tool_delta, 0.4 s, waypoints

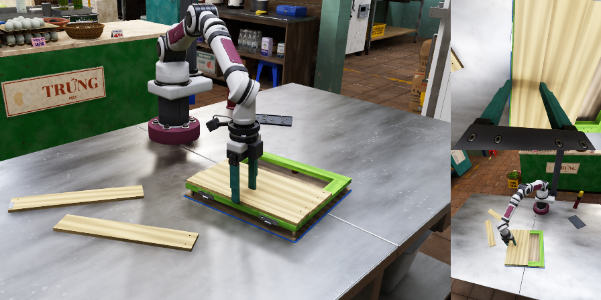R 56 504 928, 4 100 5, 60 -7 80, 56. Camera 559, 1 40 92, 100 -2 0

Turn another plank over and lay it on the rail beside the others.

R501500500500500500511
